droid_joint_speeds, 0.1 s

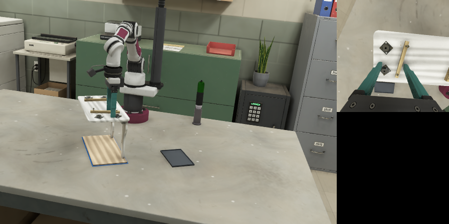R joints -6 44 59 -27 92 -143, 506 50 206, -1 -1 -100, -86 -52 1, 62. Camera 1778 473 669, -94 -15 -32, -19 98 9

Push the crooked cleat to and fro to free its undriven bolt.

[0.00, -0.01, 0.04, 0.01, -0.03, 0.01, 0.23]
